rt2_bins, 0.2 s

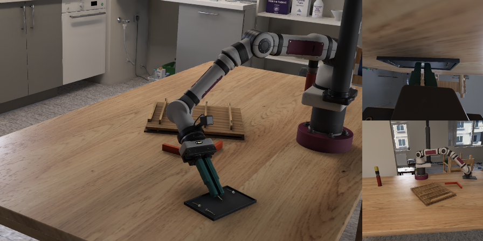R 122 538 17, -70 43 -57, -52 -85 0, 6. Camera -309 1556 567, 44 -84 -32, -87 -49 6

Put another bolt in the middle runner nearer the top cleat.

0 130 127 134 128 128 128 245
